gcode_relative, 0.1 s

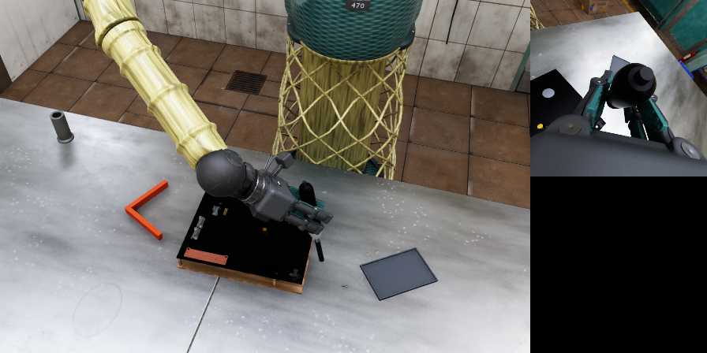R 764 -65 973, -19 75 -64, 89 40 21, 29. Base. Camera 1410 -82 1762, -68 -9 -73, -13 99 0

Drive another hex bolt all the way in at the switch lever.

G91 G1 X-2.8 Y6.3 Z-0.9 A0.8 B1.3 C-3.7 S0.0
